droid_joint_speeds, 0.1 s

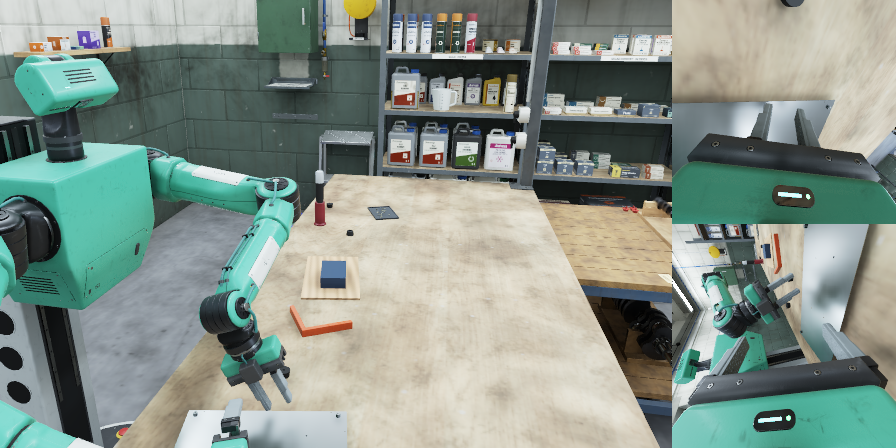R joints 81 59 -105 67 -13 94 -30, 574 -375 125, -29 92 -25, 17 -21 -96, 110. L joints 87 -8 -105 83 65 -82 18, 562 -170 46, 41 8 -91, 89 18 41, 34. Torso joints 556. Base. Camera 850 -977 720, -19 92 -35, 98 21 0

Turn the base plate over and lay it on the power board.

[-0.17, 0.01, 0.01, 0.01, 0.15, -0.28, 0.14, 0.00, 0.00, 0.00, 0.00, 0.00, 0.00, 0.00, 0.00, 0.69, 0.000, 0.000, 0.000, 0.00]
